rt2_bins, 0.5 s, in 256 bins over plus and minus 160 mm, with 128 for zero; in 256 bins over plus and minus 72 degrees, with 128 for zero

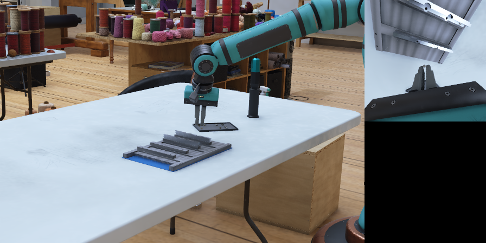R 633 300 71, 17 -22 -96, 88 48 5, 6. Base. Camera -409 1958 572, 54 -80 -25, -83 -56 2

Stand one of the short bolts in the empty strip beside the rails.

0 100 211 126 170 145 108 255 128 128 128
